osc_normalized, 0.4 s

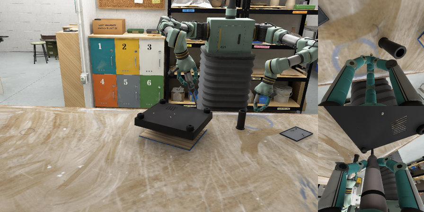R 571 -272 264, -26 33 -91, -96 -19 20, 22, tips 0 -17 145, 22 11 147, -14 6 145. L 489 90 102, 5 -24 -97, 61 -76 22, 0, tips 0 3 145, 4 -2 145, -5 -5 147. Base. Camera 1805 -383 641, -93 -3 -38, -4 100 1

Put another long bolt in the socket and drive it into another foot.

[-0.187, 0.320, -0.136, 0.134, 0.394, -0.318, 0.68, 0.000, 0.000, 0.000, 0.000, 0.000, 0.000, 0.000, 0.000, 0.000, -0.277, -0.436, -0.014, 0.107, -0.314, -0.841, 0.31, 0.000, 0.000, 0.000, 0.000, 0.000, 0.000, 0.000, 0.000, 0.000, 0.000, 0.000, 0.000]
